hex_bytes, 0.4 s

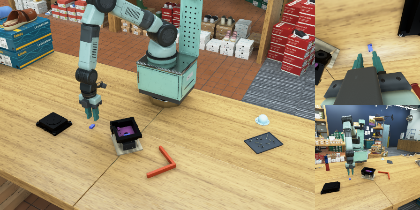R -311 906 1220, 1 100 0, -89 0 46, 30. Camera 973, 0 57 82, 100 0 0

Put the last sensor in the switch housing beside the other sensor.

7C98698DA8067FB759AE7
